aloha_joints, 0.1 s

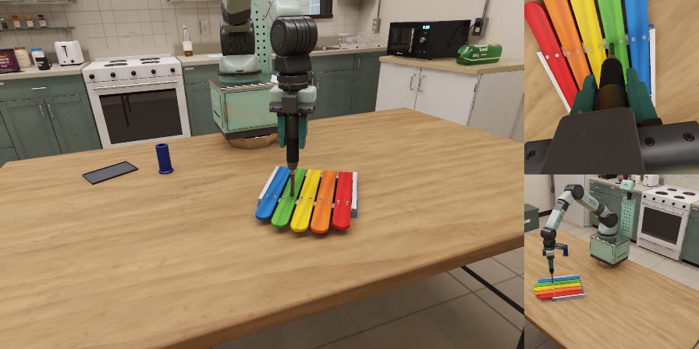R joints 15 46 18 93 -19 45 46, 529 -55 179, 0 0 -100, -57 -83 0, 34. Camera 1168 -337 431, -86 28 -43, 32 95 -4
[0.259, 0.802, 0.315, 1.615, -0.326, 0.783, 0.801, 0.36]

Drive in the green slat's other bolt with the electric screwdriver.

[0.258, 0.804, 0.314, 1.616, -0.327, 0.780, 0.801, 0.26]
